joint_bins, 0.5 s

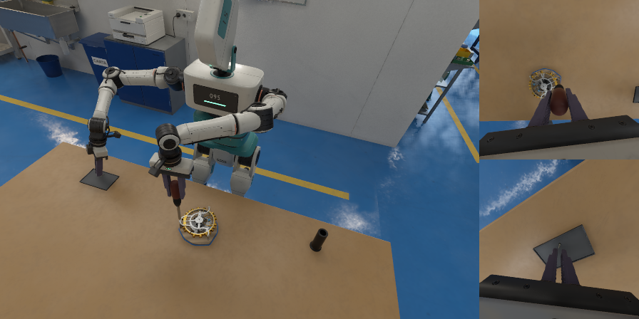R joints 51 80 -67 106 -114 70 -115, 434 -477 35, 21 -15 -97, 59 81 0, 10. L joints 109 3 -106 57 -65 88 58, 549 19 234, -1 0 -100, 13 -99 0, 35. Torso joints 332. Base. Camera 1040 366 954, -71 -18 -68, -32 95 7

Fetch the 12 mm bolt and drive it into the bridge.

133 127 118 126 127 123 129 20 127 128 128 129 128 127 128 50 130 128 128 128
